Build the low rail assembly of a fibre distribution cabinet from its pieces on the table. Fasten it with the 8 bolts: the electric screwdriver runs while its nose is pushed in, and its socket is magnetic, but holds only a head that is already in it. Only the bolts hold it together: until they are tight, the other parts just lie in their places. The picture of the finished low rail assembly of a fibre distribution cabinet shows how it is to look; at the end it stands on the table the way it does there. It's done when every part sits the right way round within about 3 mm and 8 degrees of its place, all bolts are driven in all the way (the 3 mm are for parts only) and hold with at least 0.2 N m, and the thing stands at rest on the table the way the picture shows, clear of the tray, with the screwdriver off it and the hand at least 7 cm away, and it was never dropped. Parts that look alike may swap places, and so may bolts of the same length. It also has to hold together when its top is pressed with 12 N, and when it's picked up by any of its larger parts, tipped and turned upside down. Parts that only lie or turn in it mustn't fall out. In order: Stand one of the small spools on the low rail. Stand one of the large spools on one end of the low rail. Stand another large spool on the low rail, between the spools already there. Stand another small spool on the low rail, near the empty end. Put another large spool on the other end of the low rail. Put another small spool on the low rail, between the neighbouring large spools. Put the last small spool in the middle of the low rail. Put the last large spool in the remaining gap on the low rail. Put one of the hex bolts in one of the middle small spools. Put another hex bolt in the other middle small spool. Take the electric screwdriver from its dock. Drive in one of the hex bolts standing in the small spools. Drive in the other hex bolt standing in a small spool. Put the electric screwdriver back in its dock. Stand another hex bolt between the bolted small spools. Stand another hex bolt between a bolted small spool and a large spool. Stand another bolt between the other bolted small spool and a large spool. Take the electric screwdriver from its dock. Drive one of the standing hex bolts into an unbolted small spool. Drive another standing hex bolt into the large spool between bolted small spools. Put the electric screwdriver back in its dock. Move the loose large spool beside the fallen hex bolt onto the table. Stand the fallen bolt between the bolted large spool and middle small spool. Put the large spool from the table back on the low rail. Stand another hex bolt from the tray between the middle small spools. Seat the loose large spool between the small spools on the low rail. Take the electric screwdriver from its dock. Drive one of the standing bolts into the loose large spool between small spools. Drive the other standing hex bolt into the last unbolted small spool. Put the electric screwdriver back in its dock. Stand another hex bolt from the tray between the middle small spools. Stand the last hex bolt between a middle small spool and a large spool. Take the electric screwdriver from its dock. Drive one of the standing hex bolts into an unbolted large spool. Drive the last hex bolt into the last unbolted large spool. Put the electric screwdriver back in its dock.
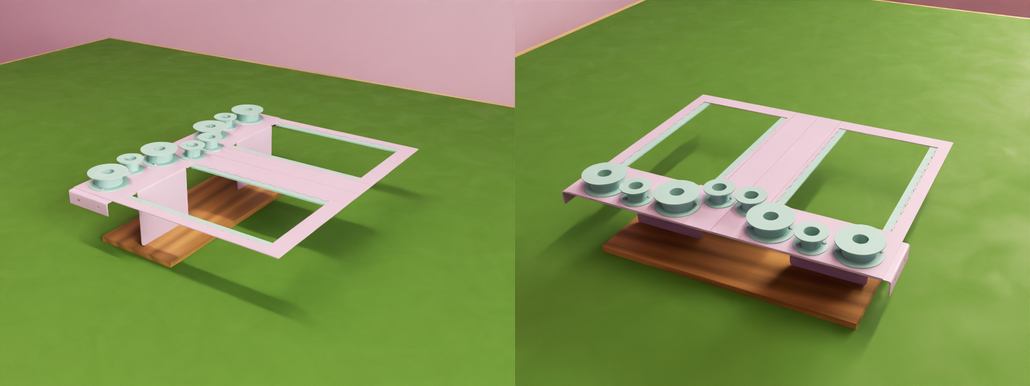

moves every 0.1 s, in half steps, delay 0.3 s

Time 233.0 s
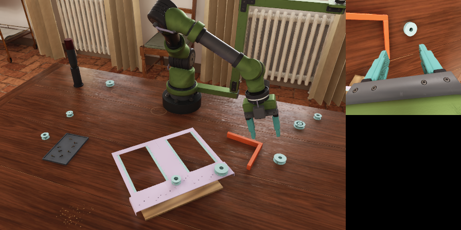C536 R576653436531594488591467475065e493569471

R583504580548482497500
R580508578548482502500e581574454
R575514574547482506500
R570520568546482508500
R563534563544480511500
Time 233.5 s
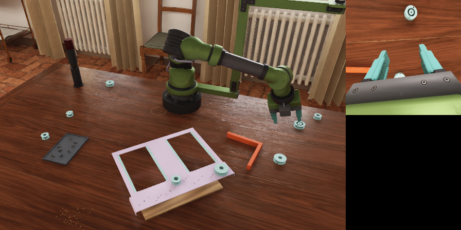C536 R600654458536586535592471475065e505586455

R555546558541480514500
R543548547534484514500e591584512
R530544533526486511500
R516534519517490507500
R508522510510494507500
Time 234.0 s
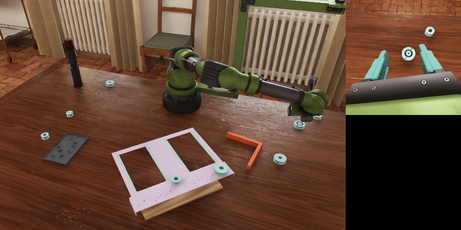C536 R617660475521567571598488483065e534608451

R503512502
hold
hold
hold
hold
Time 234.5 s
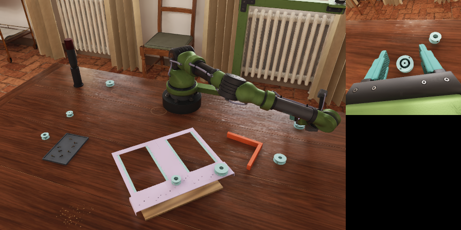C536 R623670482507553584600500492065e547620454

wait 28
R497506500
R496512499
R496520499
R498524499500498500500
R498522499
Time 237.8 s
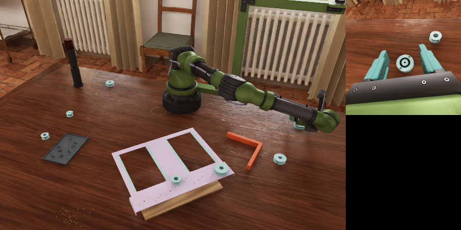C536 R622671482507554584600500492065e546620454

R499516502
R500510500
hold
hold
R500498500500500500497
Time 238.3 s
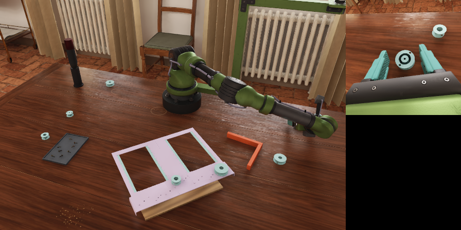C536 R622676482506554584600500493065e547623454

hold
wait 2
R500500500500500500497
hold
R500500500500500500497
hold
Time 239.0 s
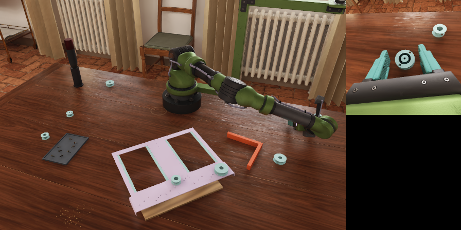C536 R622676482506554584600500493062e547623454

R500500500500500500497
hold
R500500500500500500497
hold
R500500500500500500497
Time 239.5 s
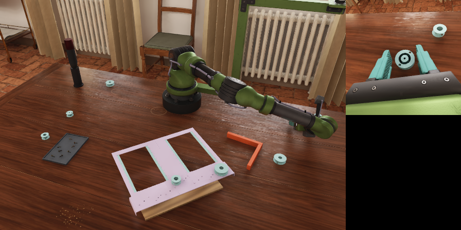C536 R622676482506554584600500493053e547623454

hold
R500500500500500500497
hold
R500500500501500498497
hold
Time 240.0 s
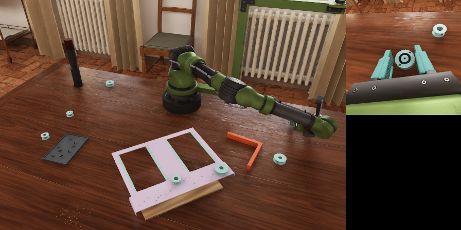C536 R622676482506554584600500493044e547623454

R500500500500500500497
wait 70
R500498500
R498490499492500501500
R500480497483500503500
R507476493472500505500
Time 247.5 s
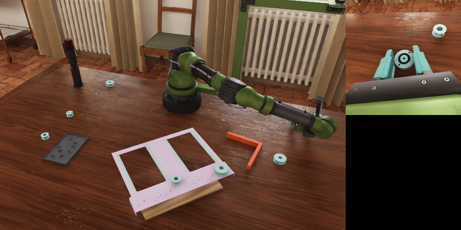C536 R622676482506553584600500493040e547623454

R516480491459498506500
R527488489451498507500e528442529
R535496488447498509500
R538502487445500508500
R537504489448500505500
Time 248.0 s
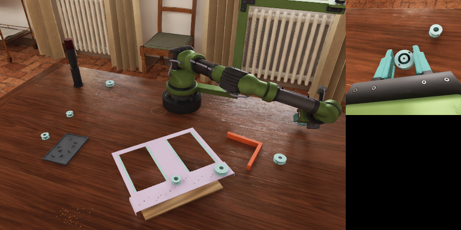C536 R624671480504570571600501493040e548612456

R528504495456500504500
R514504500462500503500e516478526
R497504505461498504500e502480511
R483504510458500505500e494476508
R476504510454500502500e491472509
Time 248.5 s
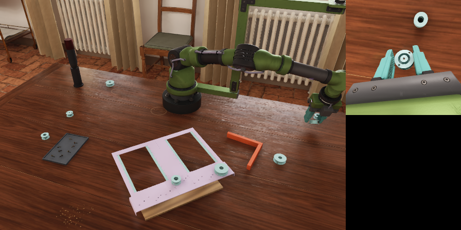C536 R632671478498594534600504493040e558600468

R472504509453500501500e495474511
R472504509453500501500e501482513
R474506509456500501500e510492514
R478506507460500501500e514500515
R482508505464500502500e518510513
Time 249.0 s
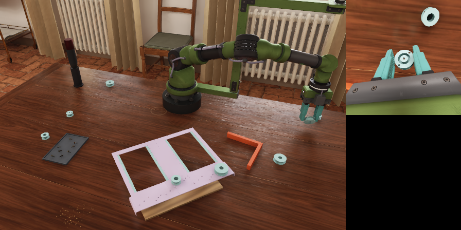C536 R629673480496599490600504491040e558594471

R487512501470500501500e519530501
R493514500476498500500e517546490
R496512499483500500500e512542489
R498510499490500500504
R500506500e504512498
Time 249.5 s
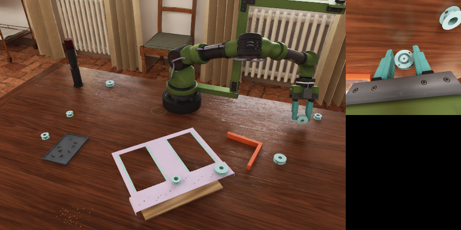C536 R623674482495590457600501491040e561596474

R500502500500500500500
R498500499511500498500
R500500497521500498500
R500500497534500497500
R501500496542500495500
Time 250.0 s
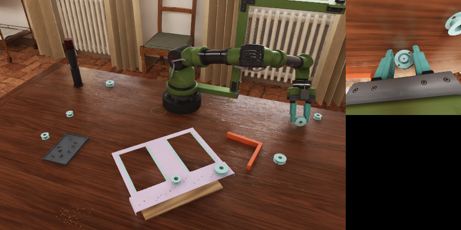C536 R623677482495585447600500491040e563602472

R499498494549500495500
R498498496552500495500e451548451
R500498497555500494500
R501500496555500494500
R501500496555500494500
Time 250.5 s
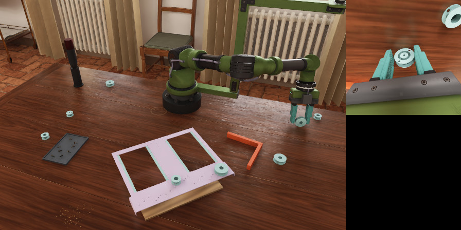C536 R622677481498596474600500491044e553607461

R500500497555500494500
R501500496555500494500e479560488
R499498494555500494500
R498500496554500496500
R500500497552500495500
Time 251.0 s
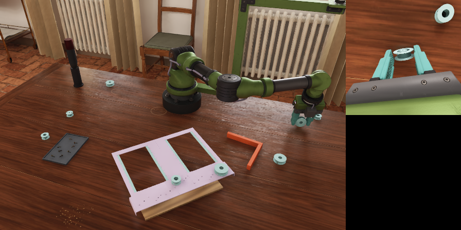C536 R622676480504595531600499490044e543622452

R501498498548500494500
R500498497542500495500e508542510
R500500500533500498500
R500502500523500499500
R500500500511500498500
